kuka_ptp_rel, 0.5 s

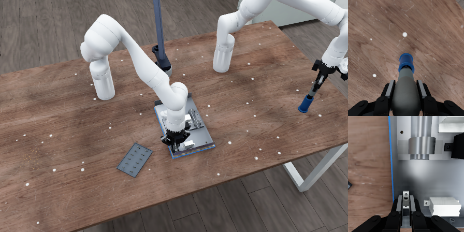R joints 8 49 -33 95 35 47 123, 498 -99 45, 1 0 -100, 1 100 0, 9. L joints -4 38 48 90 -31 66 19, 477 595 172, 0 0 -100, 64 -77 0, 34. Camera 1131 -337 1096, -58 21 -78, 32 95 1

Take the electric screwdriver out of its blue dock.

R: GRIP(0.0)
L: PTP_REL {A1 1.39, A2 -3.24, A3 2.91, A4 -5.55, A5 2.67, A6 8.16, A7 -2.48}
L: GRIP(0.2)
